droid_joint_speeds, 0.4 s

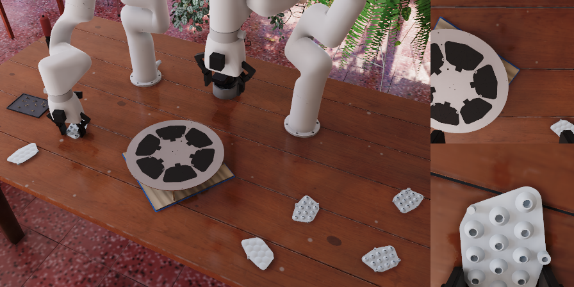R joints 12 11 -18 145 8 25 -28, 452 -376 21, 0 0 -100, -28 96 0, 61. L joints 39 -27 -7 126 -3 80 -147, 357 160 326, 0 0 -100, 0 100 0, 88. Camera 1195 552 1015, -64 -32 -70, -44 90 0

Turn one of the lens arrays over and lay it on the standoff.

[-0.01, -0.36, 0.03, -0.08, 0.34, 0.49, 0.20, 0.41, -0.07, -0.04, -0.20, 0.18, 0.41, -0.38, 0.18, 0.10]
